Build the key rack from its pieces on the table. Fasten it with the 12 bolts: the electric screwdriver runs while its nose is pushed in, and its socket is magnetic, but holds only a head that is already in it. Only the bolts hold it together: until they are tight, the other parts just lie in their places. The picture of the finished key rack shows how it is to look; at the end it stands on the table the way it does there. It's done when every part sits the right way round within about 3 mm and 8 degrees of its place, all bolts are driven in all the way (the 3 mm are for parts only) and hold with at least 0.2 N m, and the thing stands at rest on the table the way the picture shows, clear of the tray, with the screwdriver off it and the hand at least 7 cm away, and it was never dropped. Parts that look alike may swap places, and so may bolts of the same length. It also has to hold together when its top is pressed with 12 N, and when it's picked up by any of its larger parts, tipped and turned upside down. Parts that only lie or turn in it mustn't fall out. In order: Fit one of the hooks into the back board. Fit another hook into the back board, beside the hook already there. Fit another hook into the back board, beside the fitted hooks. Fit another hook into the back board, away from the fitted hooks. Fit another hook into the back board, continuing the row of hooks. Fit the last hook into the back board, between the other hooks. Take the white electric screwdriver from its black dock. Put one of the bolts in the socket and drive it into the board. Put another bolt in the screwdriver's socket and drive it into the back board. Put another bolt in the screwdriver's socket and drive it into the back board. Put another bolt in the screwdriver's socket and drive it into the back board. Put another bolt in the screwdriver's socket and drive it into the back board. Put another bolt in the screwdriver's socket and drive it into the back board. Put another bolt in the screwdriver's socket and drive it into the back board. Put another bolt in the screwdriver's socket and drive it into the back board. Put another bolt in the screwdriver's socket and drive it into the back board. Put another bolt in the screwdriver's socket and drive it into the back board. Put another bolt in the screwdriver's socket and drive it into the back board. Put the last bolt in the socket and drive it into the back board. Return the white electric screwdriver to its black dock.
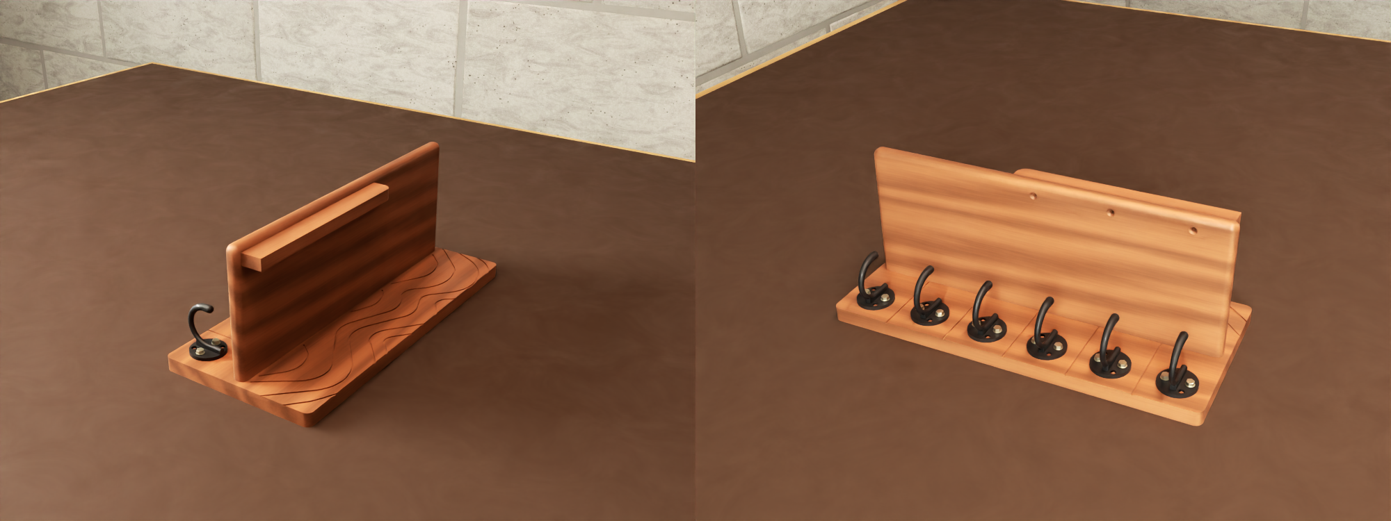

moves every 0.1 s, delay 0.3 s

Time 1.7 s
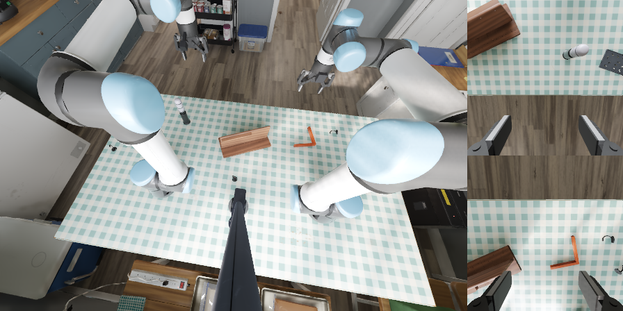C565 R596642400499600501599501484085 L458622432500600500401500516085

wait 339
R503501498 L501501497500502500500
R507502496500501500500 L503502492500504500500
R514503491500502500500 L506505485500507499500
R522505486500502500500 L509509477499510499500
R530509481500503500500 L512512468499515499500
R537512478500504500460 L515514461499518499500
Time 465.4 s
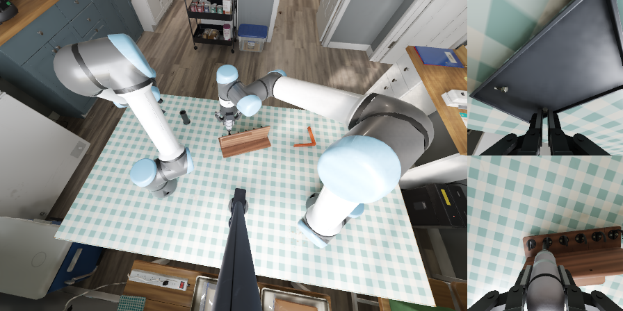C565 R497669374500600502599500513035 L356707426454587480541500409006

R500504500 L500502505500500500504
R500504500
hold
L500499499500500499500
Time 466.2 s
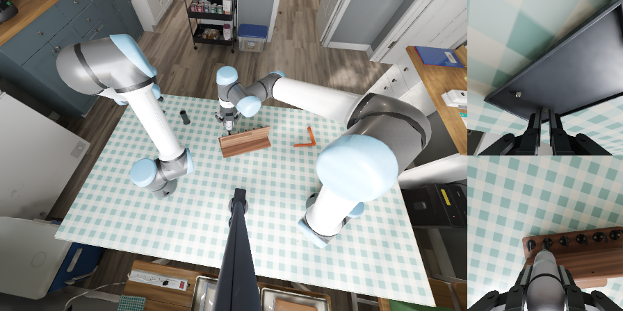C565 R497671374500600502599500513035 L357707429455587480541500409010

R500504499 L497495499508500482503
L497497499509500481496
L497499498509500481500
R500503500 L497499499507500486500
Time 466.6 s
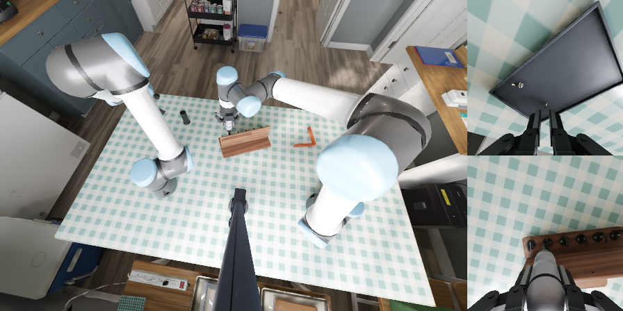C565 R497671374500600502599500513035 L356705429470594487541500409014

L498500500504500491500
L499500500502500495500
R500503500
hold
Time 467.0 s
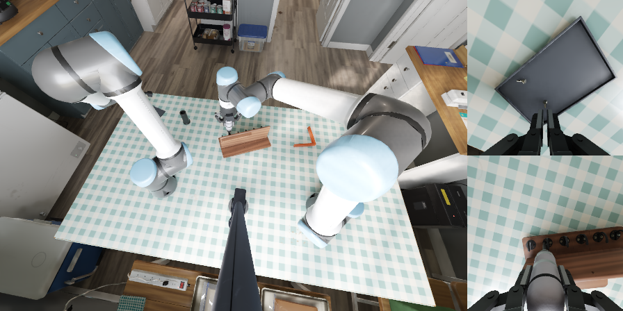C565 R497671374500600502599500513035 L355704429492600497541500409005

R500504500
hold
hold
L500500499
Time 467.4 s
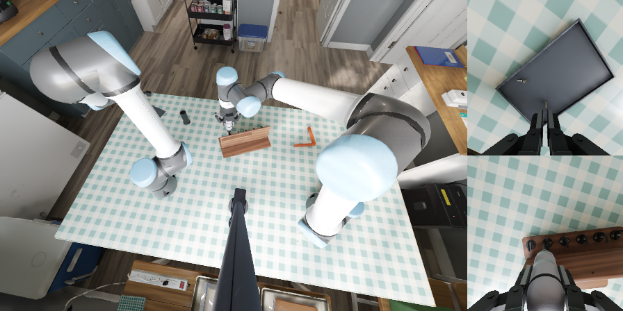C565 R497671374500600502599500513035 L355704429495600498541500409005

hold
L500500500
R500504500
hold
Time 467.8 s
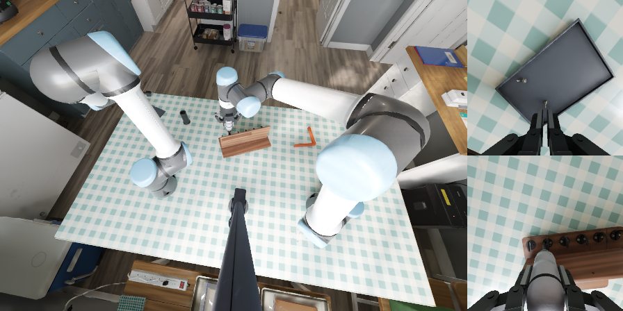C565 R497671374500600502599500513035 L355704428495600498541500409005

hold
hold
hold
hold
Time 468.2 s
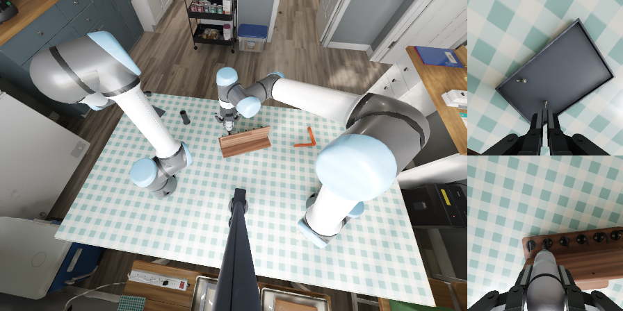C565 R497672374500600502599500513035 L355704429495600498541500409005

hold
hold
hold
hold
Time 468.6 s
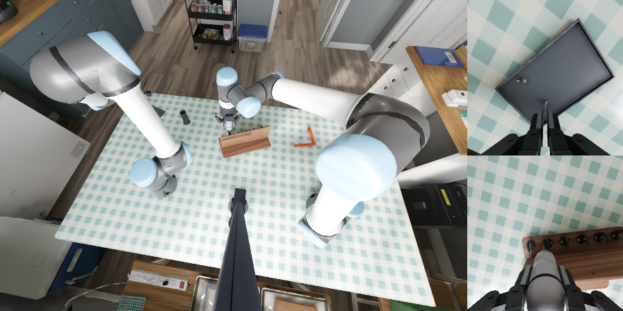C565 R497672374500600502599500513035 L355704429495600498541500409005

R501503500500500500500
hold
hold
hold
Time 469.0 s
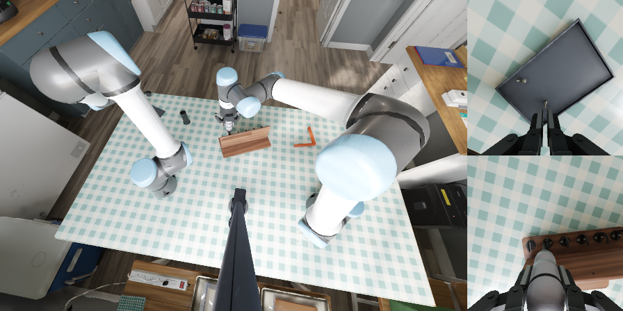C565 R497672374500600502599500513035 L355704429495600498541500409005

L500501500
L500502500
L500504499500499500500
L500505499500498500500
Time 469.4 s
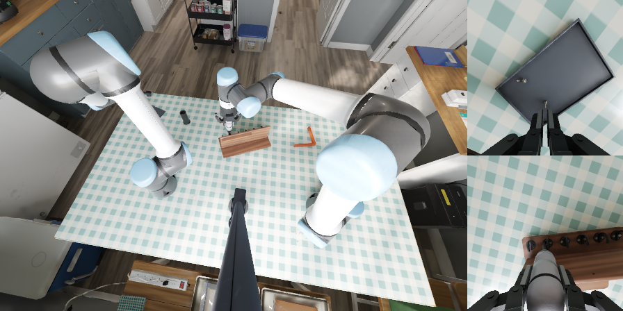C565 R497672374500600502599500514035 L355704429495600498541500409005

L500507500
L500507501
L500506500
L500504500
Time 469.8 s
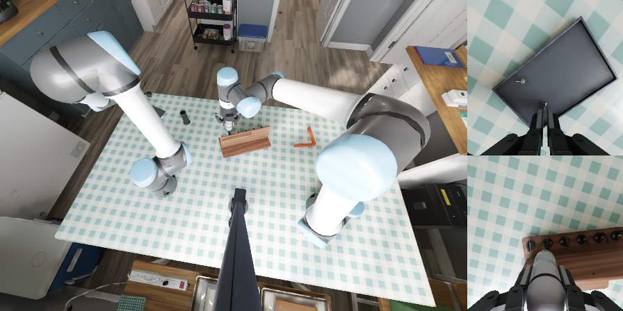C565 R497672374500600502599500514035 L355706428495600498542500409005

hold
L500501500
L500501500500499500495
hold
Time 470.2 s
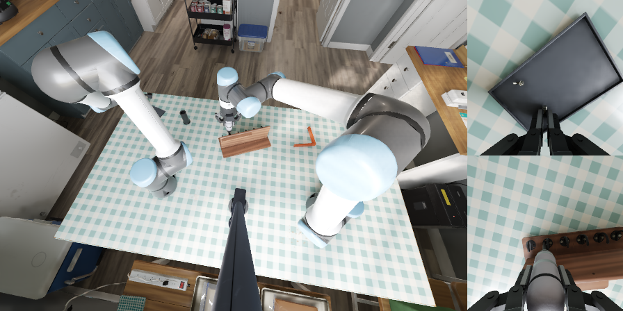C565 R497672374500600502599500514035 L355708428495600498542500409004

L500501500500500500500
hold
hold
hold
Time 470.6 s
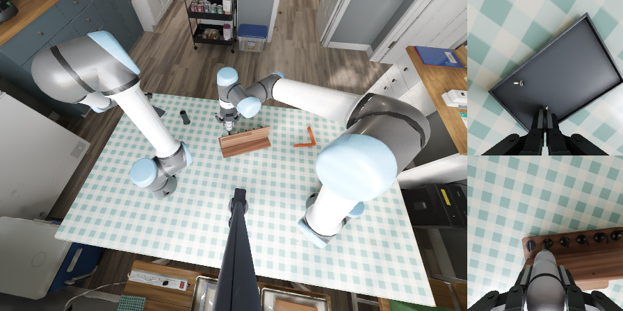C565 R497672374500600502599500513035 L355708428495600498543500410002

hold
hold
hold
hold
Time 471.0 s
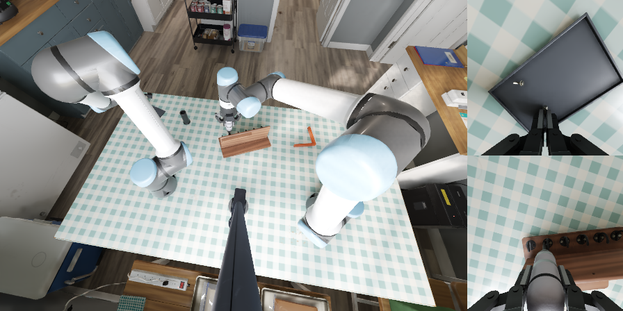C565 R497672374500600502599500513035 L355708428495600498543500410002

hold
hold
hold
hold
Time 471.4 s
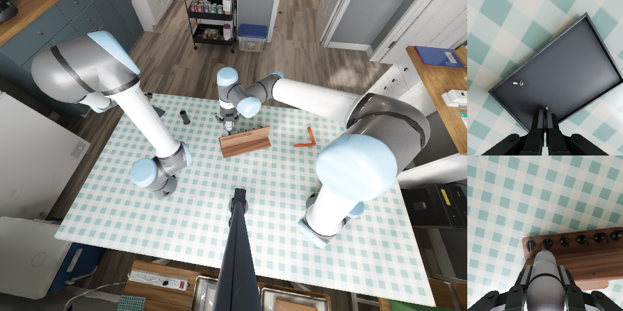C565 R497672374500600502599500513035 L355708428495600498543500410002

hold
hold
hold
hold
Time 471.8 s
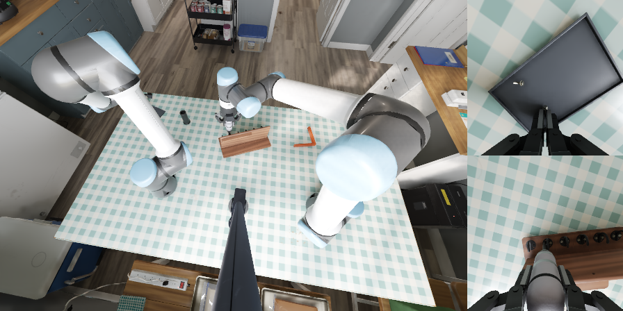C565 R497672374500600502599500513035 L355708428495600498543500410002

hold
hold
hold
hold
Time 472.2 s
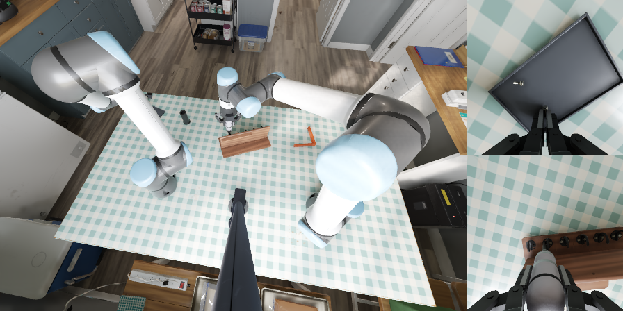C565 R497672374500600502599500513035 L355708428495600498543500410002

hold
hold
hold
hold
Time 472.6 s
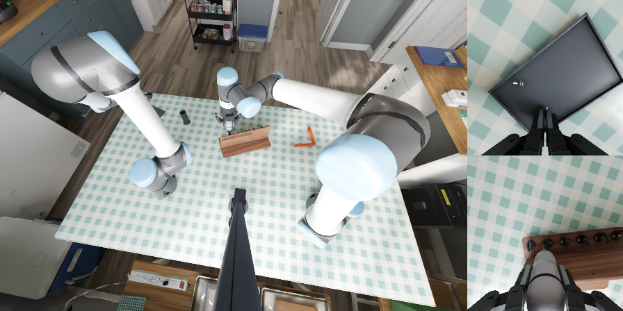C565 R497672374500600502599500513035 L355708428495600498543500410002

hold
hold
hold
hold
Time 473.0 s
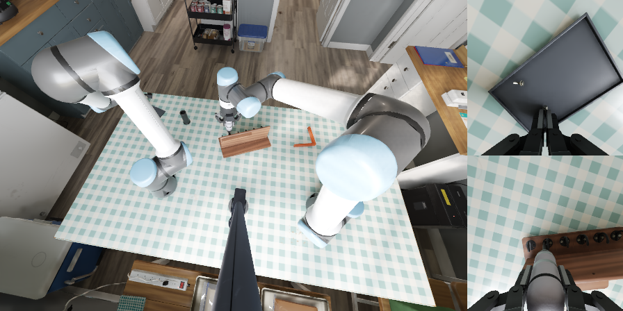C565 R497672374500600502599500513035 L355708428495600498543500410002

hold
hold
hold
hold
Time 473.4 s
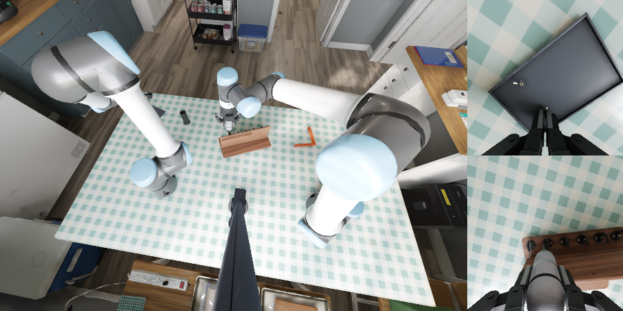C565 R497672374500600502599500513035 L355708428495600498543500410002

hold
hold
hold
hold
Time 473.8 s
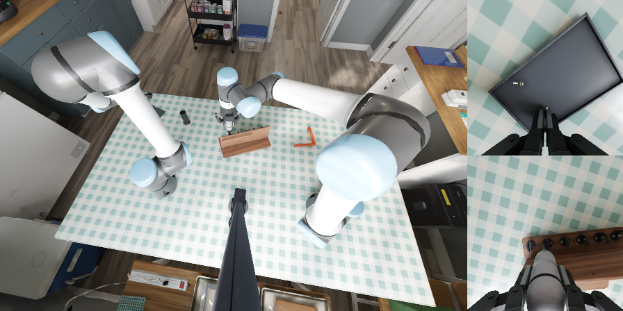C565 R497672374500600502599500513035 L355708428495600498543500410002

hold
L500498500
L501495500
L502489499
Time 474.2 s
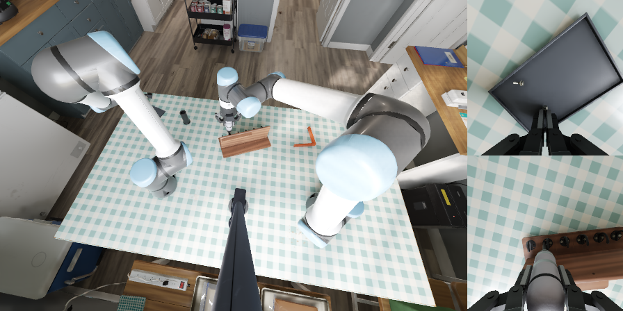C565 R497672374500600502599500513035 L355708428495600498543500410002

L506485497500501498500
L513481494499502496500
L521479490499503494500
L530479486499504491500
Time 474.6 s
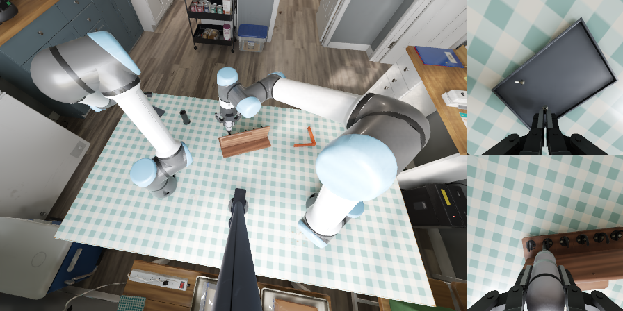C565 R497672374500600502599500513035 L355705428496600498543500410002

L538481483499505489500
L543483479498506488500
L546484475498506486500
L548485474499506486500
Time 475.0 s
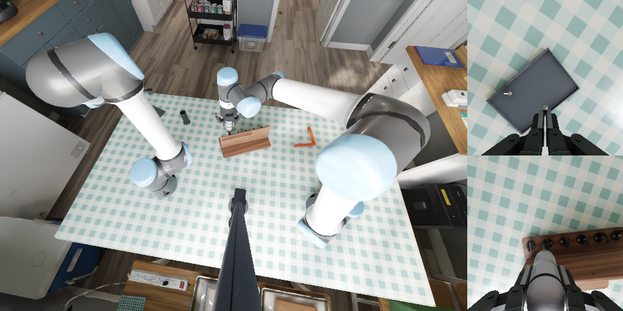C565 R497672374500600502599500513035 L366696423506600497538495407002

L549486475499506486500
L550487476499506485500
L550487476500506485500
L550488475500506485500
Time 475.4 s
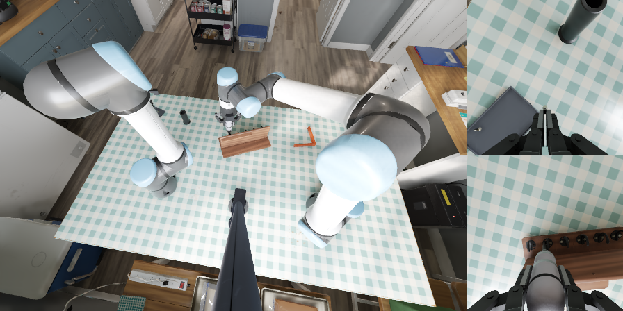C565 R497672374500600502599500513035 L386689412523597495528488405002

L549488475500506485500
L549489476500505485500
L550491476501505485500
L550491475502505485500
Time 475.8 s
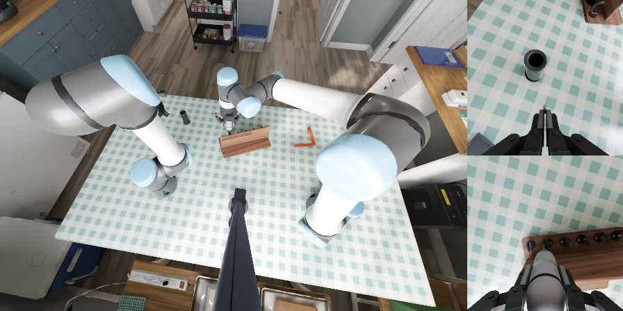C565 R497672374500600502599500513035 L407684401542590492516484403002

L548491476502505486500
L548491477502505486500
L549491477502505485500
L550492476502505485500
